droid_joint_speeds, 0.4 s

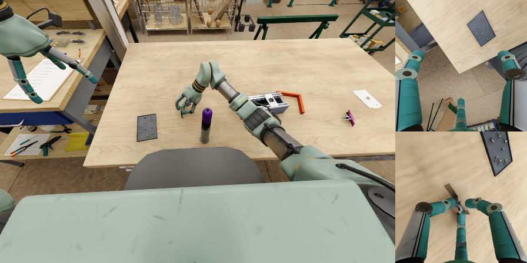R joints 52 7 -46 73 -146 105 154, 538 58 22, -8 54 -84, 79 55 28, 23, tips 0 -21 146, 15 9 145, -18 10 146. L joints 124 63 -104 104 -117 128 -94, 430 373 305, 0 0 -100, 0 -100 0, 142, tips 0 82 147, 71 -41 147, -71 -41 147. Torso joints 311. Base. Camera 92 -1 568, 49 -3 -87, -5 -100 0

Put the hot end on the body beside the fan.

[0.10, 0.03, 0.00, 0.10, 0.02, 0.12, 0.06, 0.86, 0.000, 0.000, 0.000, 0.000, 0.000, 0.000, 0.000, 0.000, 0.000, 0.00, 0.00, 0.00, 0.00, 0.00, 0.00, 0.00, 0.00, 0.000, 0.000, 0.000, 0.000, 0.000, 0.000, 0.000, 0.000, 0.000, 0.000, 0.000, 0.000, 0.000]
